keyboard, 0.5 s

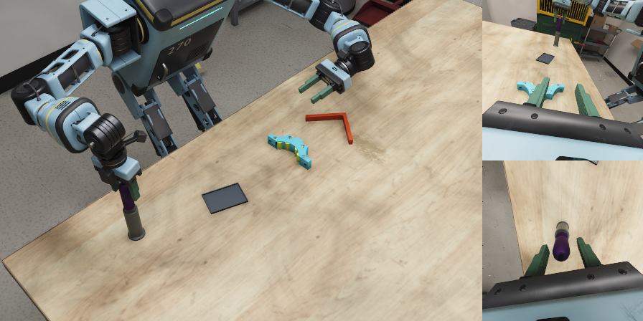R -331 1073 986, 4 100 7, 85 0 -52, 54. L 163 1100 1389, -81 27 -52, -54 0 84, 50. Base. Camera 1251, -3 70 71, 100 4 0

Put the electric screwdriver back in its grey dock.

R> r56
